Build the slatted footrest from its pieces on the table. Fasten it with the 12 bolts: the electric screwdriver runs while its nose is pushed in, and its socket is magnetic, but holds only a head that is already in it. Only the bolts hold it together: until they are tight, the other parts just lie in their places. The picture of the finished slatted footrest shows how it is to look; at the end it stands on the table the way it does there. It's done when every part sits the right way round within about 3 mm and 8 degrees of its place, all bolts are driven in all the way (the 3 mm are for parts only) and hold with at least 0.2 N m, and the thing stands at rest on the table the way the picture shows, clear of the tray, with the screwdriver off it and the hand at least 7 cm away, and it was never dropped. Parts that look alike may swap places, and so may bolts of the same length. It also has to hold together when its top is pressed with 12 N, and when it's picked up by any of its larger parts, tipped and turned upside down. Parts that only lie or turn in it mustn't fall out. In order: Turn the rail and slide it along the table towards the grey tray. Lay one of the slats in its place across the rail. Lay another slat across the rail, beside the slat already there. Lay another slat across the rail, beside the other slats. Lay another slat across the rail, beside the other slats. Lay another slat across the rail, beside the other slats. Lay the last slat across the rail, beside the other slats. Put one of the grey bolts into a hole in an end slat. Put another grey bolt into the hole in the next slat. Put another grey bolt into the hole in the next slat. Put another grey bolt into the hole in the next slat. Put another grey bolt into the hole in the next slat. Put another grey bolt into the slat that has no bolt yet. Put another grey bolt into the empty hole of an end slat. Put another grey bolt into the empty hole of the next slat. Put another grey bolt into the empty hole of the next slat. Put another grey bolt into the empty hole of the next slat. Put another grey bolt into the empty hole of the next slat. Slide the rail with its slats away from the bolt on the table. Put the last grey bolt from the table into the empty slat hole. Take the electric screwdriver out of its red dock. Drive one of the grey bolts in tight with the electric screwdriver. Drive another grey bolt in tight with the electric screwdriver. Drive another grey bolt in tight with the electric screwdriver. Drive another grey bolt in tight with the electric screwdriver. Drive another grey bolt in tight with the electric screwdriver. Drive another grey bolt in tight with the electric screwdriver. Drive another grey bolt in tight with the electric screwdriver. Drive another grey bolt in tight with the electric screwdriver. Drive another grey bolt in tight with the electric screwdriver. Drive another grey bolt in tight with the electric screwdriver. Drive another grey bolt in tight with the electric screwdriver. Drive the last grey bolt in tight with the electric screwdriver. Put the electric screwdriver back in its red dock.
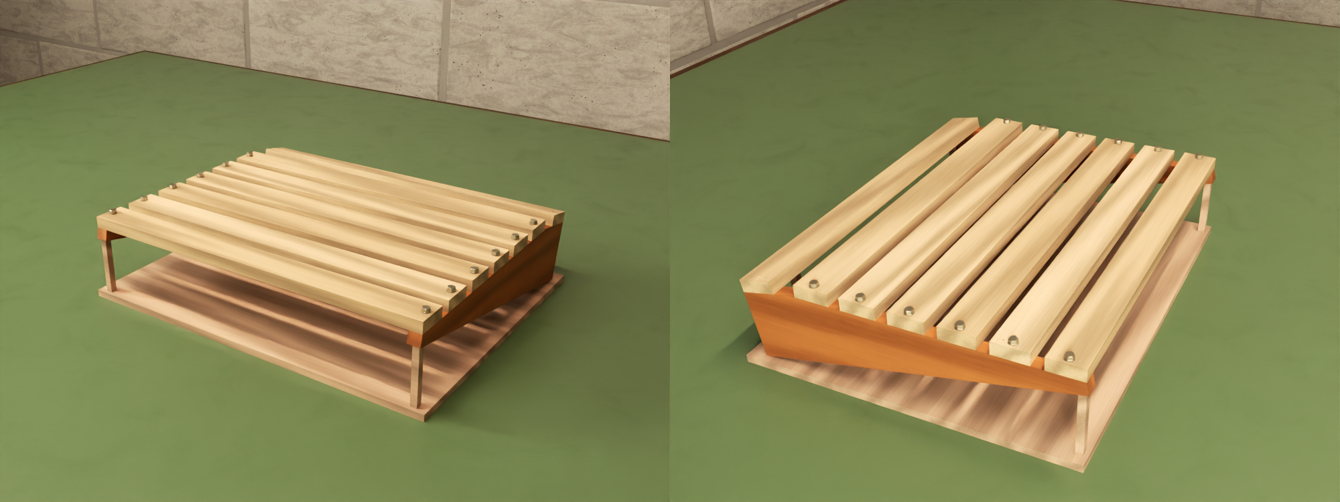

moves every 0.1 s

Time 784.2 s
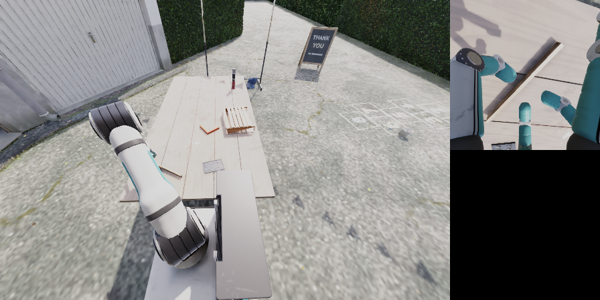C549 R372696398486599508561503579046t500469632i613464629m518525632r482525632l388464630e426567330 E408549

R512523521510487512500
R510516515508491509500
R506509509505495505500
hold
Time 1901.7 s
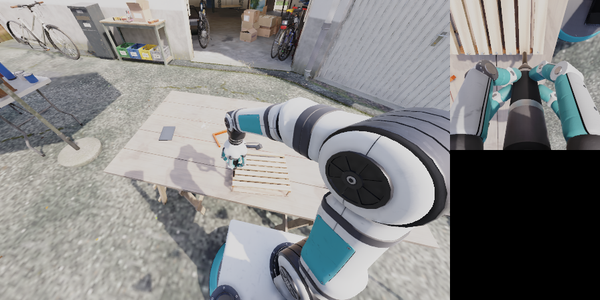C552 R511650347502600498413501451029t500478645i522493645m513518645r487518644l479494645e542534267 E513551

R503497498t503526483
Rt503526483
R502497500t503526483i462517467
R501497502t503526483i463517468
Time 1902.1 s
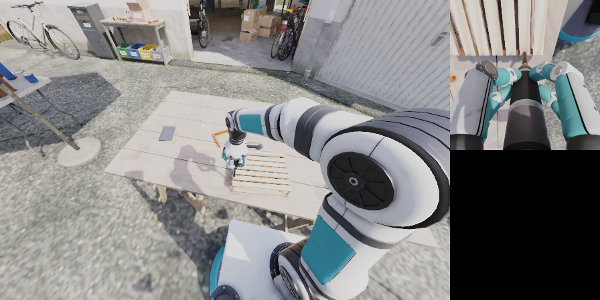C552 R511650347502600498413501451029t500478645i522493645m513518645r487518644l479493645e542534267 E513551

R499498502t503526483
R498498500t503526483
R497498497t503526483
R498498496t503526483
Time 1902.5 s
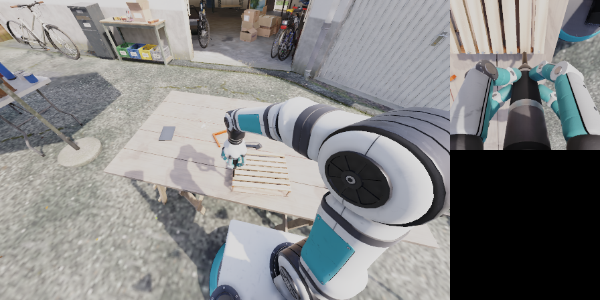C552 R510650347502600498413501451029t500478645i522493645m513518645r487518644l479493645e542534267 E513551

R500498496t503526483
R502498496t503526483
R503498496t503526483
R504498497t503526483
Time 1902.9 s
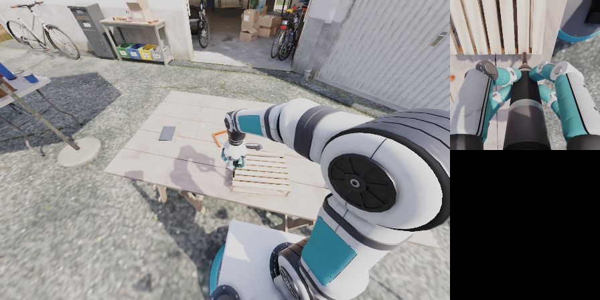C552 R511650346502600498413501451029t500478645i522493645m513518645r487518644l479493645e542534267 E513551

R504499500t503526483r522471472
R504499502t503526483
R502499503t503526483
R500499503t503526483
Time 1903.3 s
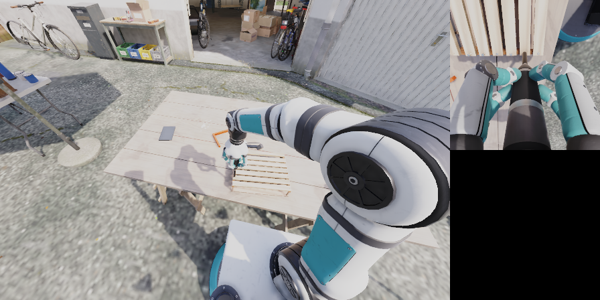C552 R512650348502600498413500451029t500478645i522493645m513518645r487518644l479493645e542534267 E513551

R498499502t503526483
R497499501t503526483
R497499498t503526483m479465466
R498499496t503526483
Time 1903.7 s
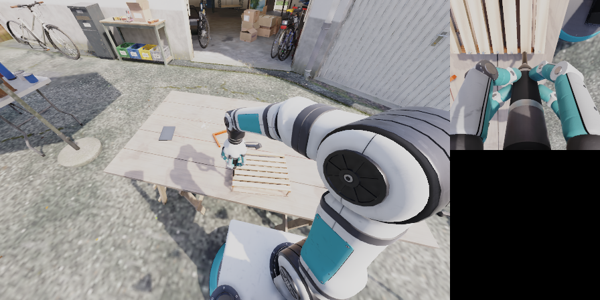C552 R510650348502600498413501451029t500478645i522493645m513518645r487517644l479493645e541534268 E513551

R500499495t503526483
R502499495t503526483
R503499497t503526483
R503499500t503526483
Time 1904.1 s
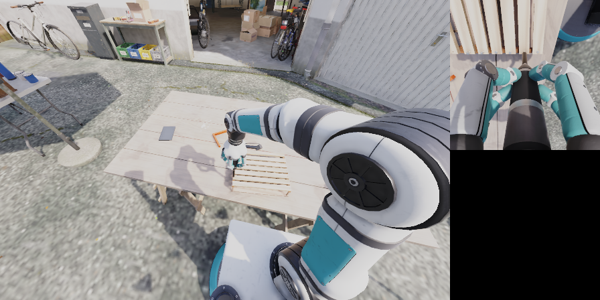C551 R511650347502600498413501451029t500478645i522493645m513518645r487517644l479493645e542534267 E513551

Rt503526483m479465467
Rt503526483
R501500499t503526483
Rt503526483
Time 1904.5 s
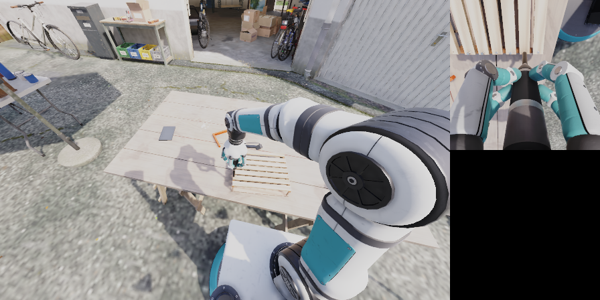C551 R511650347502600498413500451029t500478645i522493645m513518645r487517644l479493645e542534267 E513551

Rt503526483
Rt503526483
Rt503526483
R501499499t503526483
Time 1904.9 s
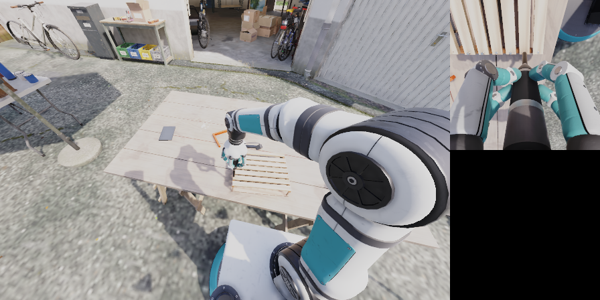C551 R511650347502600498413500451029t500478645i522493645m513518645r487517644l479493645e542534267 E513551

R501498500t503526483
R501497500t503526483
Rt503526483m479465466
Rt503526483
R502498498t503526483
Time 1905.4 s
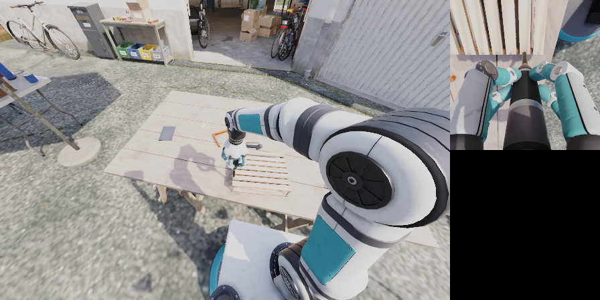C552 R511650347502600498413501451029t500478645i522493645m513518645r487517644l479493645e542534267 E513551

Rt503526483
R501498498t503526483
R500497498t503526483
R499498498t503526483r523472472
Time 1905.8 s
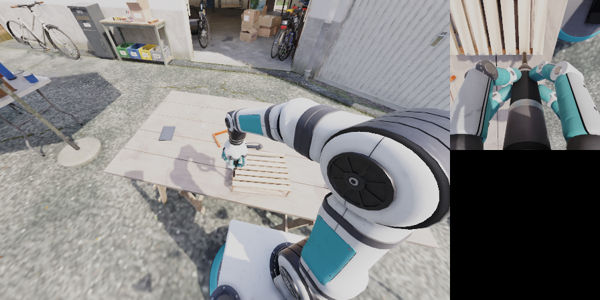C552 R511650347502600498413501451029t500478645i522493645m513518645r487517644l479493645e542534267 E513551

R499498499t503526483
R499498501t503526483
R500498501t503526483
R501498501t503526483
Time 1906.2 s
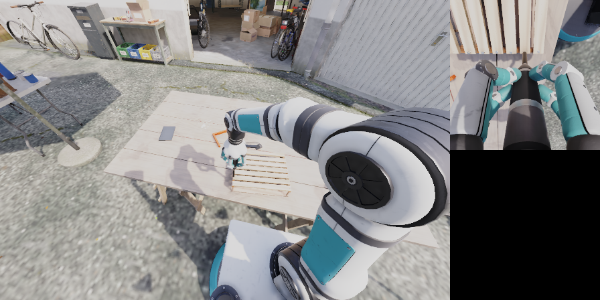C552 R510650348502600498413501451029t500478645i522493645m513518645r487518644l479493645e542534267 E513551

R503498500t503526483
Rt503526483
R503499498t503526483
R502499497t503526483m479465467
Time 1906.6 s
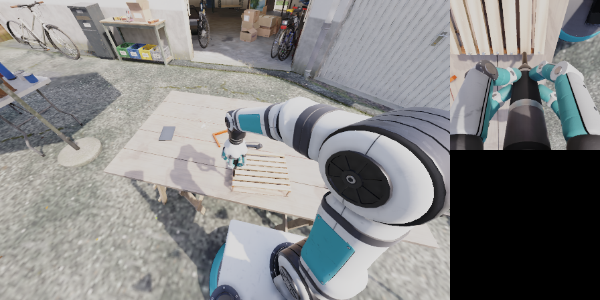C552 R511650348502600498413501451029t500478645i522493645m513518645r487518644l479493645e542534267 E513551

R502499496t503526483
R500499496t503526483
R499499496t503526483m479465466
R498499498t503526483
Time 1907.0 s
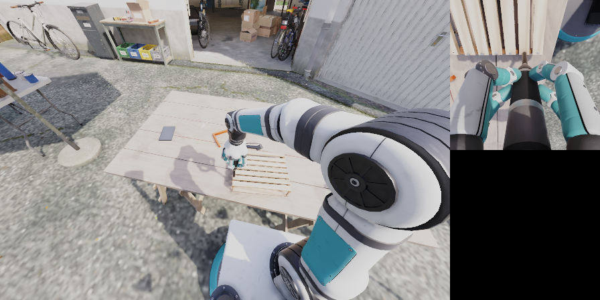C552 R511650347502600498413501451029t500478645i522493645m513518645r487518644l479493645e542534267 E513551

Rt503526483
R501499501t503526483i463517469m479465467
Rt503526483
R501500500t503526483
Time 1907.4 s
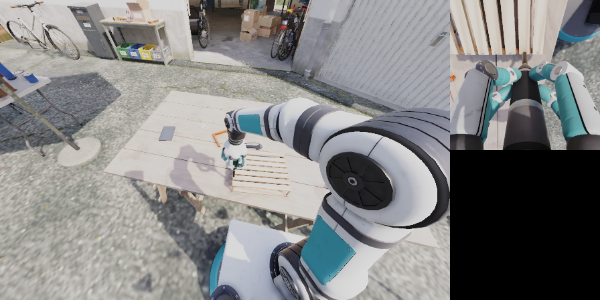C552 R511650347502600498413501451029t500478645i522493645m513518645r487518644l479493645e542534267 E513551

Rt503526483i463517468
Rt503526483i463517469
Rt503526483
Rt503526483
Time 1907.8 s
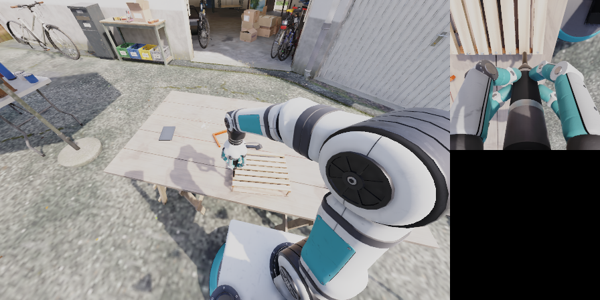C551 R511650347502600498413501451029t500478645i522493645m513518645r487518644l479493645e542534267 E513551

Rt503526483
Rt503526483i463517468
Rt503526483
R501498499t503526483
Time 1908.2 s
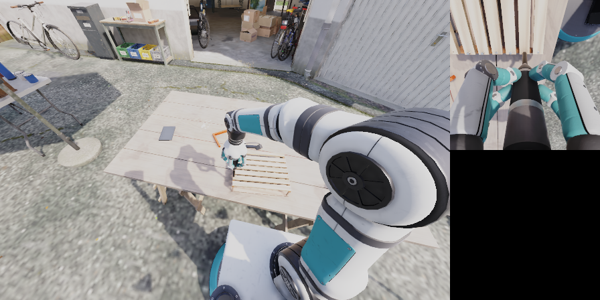C552 R511650347502600498413501451029t500478645i522493645m513518645r487518644l479493645e542534267 E513551

R501496499t503526483
R501495498t503526483m479465466
Rt503526483
R501496499t503526483
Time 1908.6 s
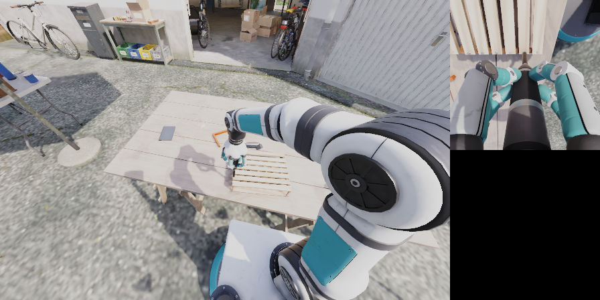C552 R511649347502600498413501451029t500478645i522493645m513518645r487518644l479493645e542534267 E513551

Rt503526483m479465467
Rt503526483
Rt503526483
Rt503526483m479465466
Rt503526483
Rt503526483
Rt503526483m479465467
Rt503526483
Rt503526483
Rt503526483m479465466
Rt503526483r522471472
Rt503526483
Rt503526483
Rt503526483
R500500498t503526483
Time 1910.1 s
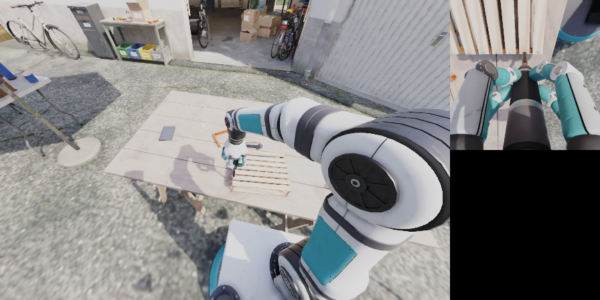C552 R511649347502600498413501451029t500478645i522493645m513518645r487517644l479493645e542534267 E513551

R500501498t503526483
R501500500t503526483
R501498501501500500500t503526483
R500498500t503526483
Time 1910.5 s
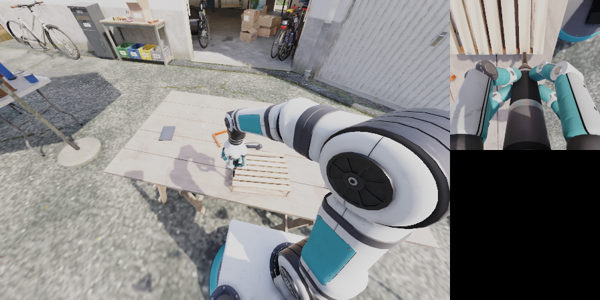C552 R511650347502600498413501451029t500478645i522493645m513518645r487517644l479493645e542534267 E513551

R499498497t503526483l530510478
R499498496t503526483
R501498496t503526483
R502498496t503526483
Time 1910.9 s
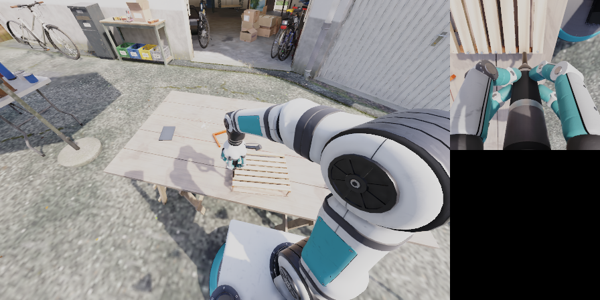C552 R510650347502600499413501451029t500478645i522493645m513518645r487517644l479493645e542534266 E513551

R503498497t503526483
R503498499t503526483
R503498501t503526483
R503498502t503526483
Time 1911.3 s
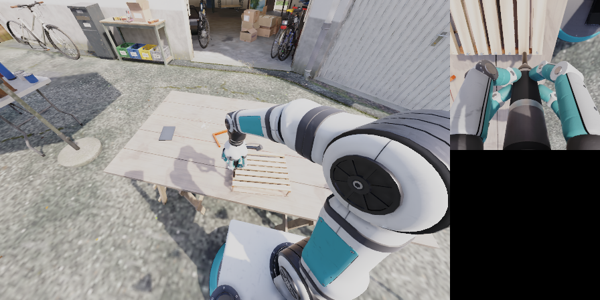C552 R511650346502600499413501451029t500478645i522493645m513518645r487517644l479493645e542534266 E513551

R501498502t503526483
R500499502t503526483
R498499501t503526483
R498499499t503526483i463517469m480465467
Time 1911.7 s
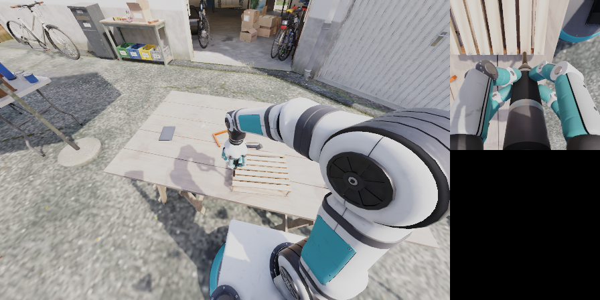C552 R511650348502600499413501451029t500478645i522493645m513518645r487517644l479493645e542534267 E513551

R498499498t503526483
R499499496t503526483m479465466
R500499495t503526483
R502499495t503526483i463517468
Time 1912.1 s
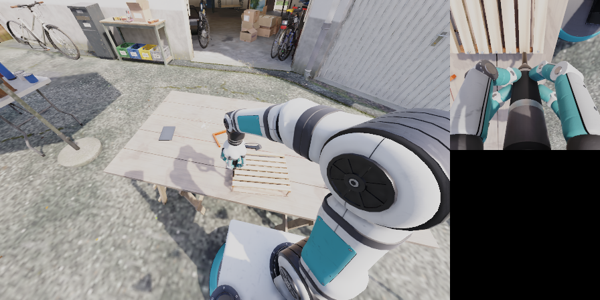C552 R510650347502600499413501451029t500478645i522493645m513518645r487517644l479493645e542534267 E513551

R504499496t503526483
R505499498t503526483r523472472
Rt503526483
R500499501t503526483m480465467
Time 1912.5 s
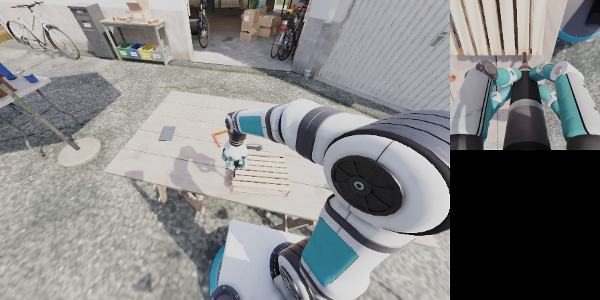C552 R511650346502600499413501451029t500478645i522493645m513518645r487518644l479494645e542534266 E513551

R499499501t503526483
R499500501t503526483i463517469
Rt503526483i464517470
R501500499t503526483
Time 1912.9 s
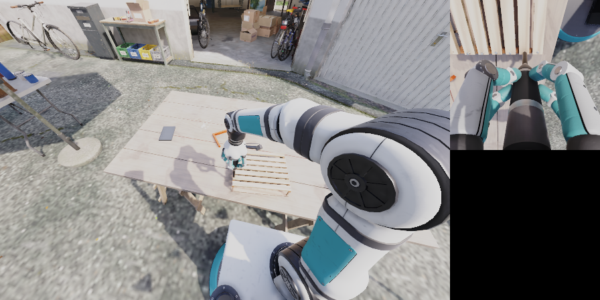C551 R511650347502600499413501451029t500478645i522493645m514518645r487518644l479494645e542534267 E513551

Rt503526483i463517469
Rt503526483
Rt503526483
Rt503526483
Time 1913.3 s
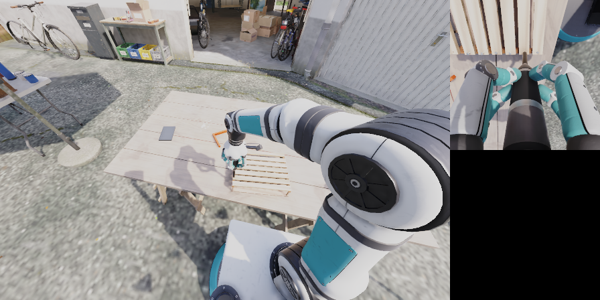C551 R511650347502600499413501451029t500478645i522493645m514518645r487518644l479494645e542534267 E513551

Rt503526483
R500498499t503526483l531509478
Rt503526483m479465467
R500498500t503526483r522471472
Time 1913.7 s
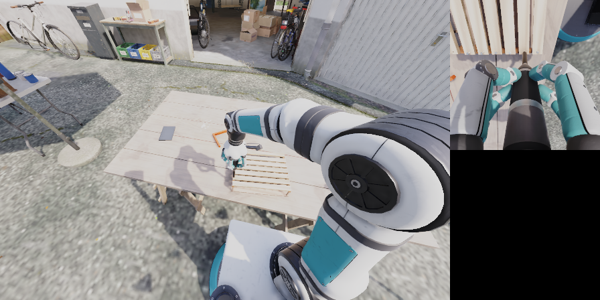C552 R511650347502600499413501451029t500478645i522493645m514518645r487518644l479493645e542534266 E513551

R501498501t503526483
Rt503526483
Rt503526483m479465466
R502498499t503526483
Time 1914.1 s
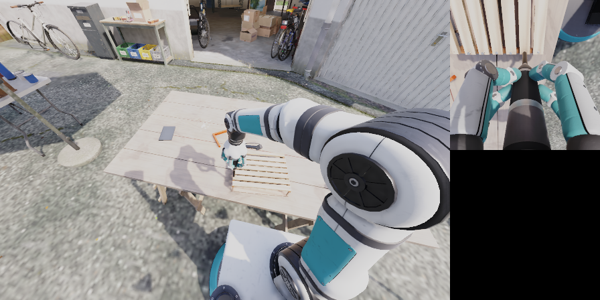C552 R511650347502600499413501451029t500478645i522493645m513518645r487517644l479493645e542534267 E513551

Rt503526483
R501498498t503526483i463517468
Rt503526483m479465467
R500498497t503526483
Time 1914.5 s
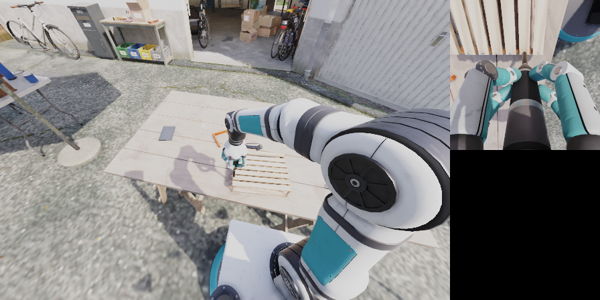C552 R511650347502600499413501451029t500478645i522493645m513518645r487517644l479493645e542534267 E513551

R499498497t503526483
R499498498t503526483m479464466
R499498500t503527483m479464465
Rt503527483i463517469
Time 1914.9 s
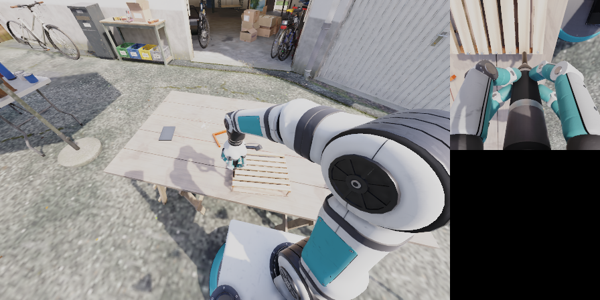C552 R510650347502600499413501451029t500478645i522493645m513518645r487517644l479493645e542534267 E513551

R500498501t503527483m479465466
R502498501t503527483l530510478
Rt503527483
R503499499t503527483
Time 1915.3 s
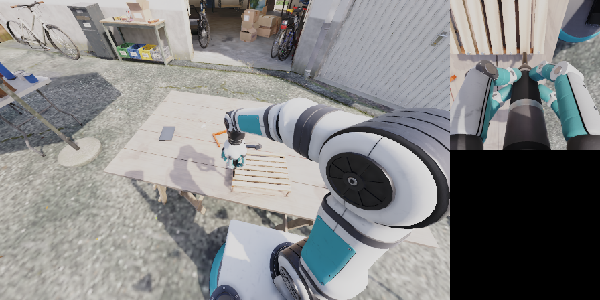C552 R511650347502600499413501451029t500478645i522493645m513518645r487517644l479493645e542534267 E513551

R503499498t503527483m479465467
R502499497t503527483
R501499496t503527483i463517468
R499498498t503527483i462517468m479465466
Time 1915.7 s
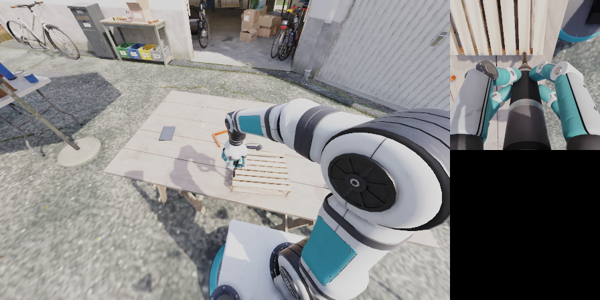C552 R511651347502600499413501451029t500478645i522493645m513518645r487517644l479493645e542534266 E513551

R499497499t503527483i462517467m479464465
R500498499t503527482i463517468
Rt503527483m479465466
Rt503527483
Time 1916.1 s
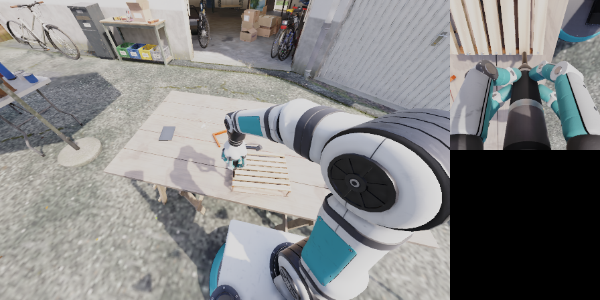C552 R511651347502600499413501451029t500478645i522493645m513518645r487517644l479493645e542534267 E513551

Rt503527482
Rt503527482
Rt503527482
Rt503527482
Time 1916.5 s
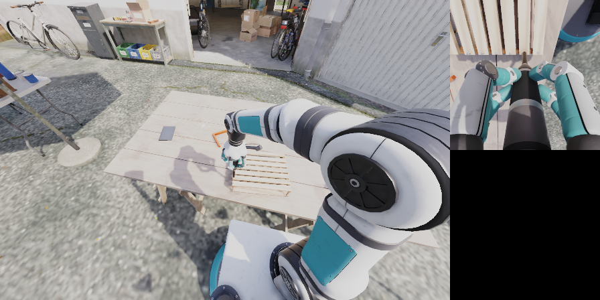C552 R511651347502600499413501451029t500478645i522493645m513518645r487517644l479493645e542534267 E513551

Rt503527482
R500500499t503527482
R500501499t503527482
R501502499t503527482i463517469
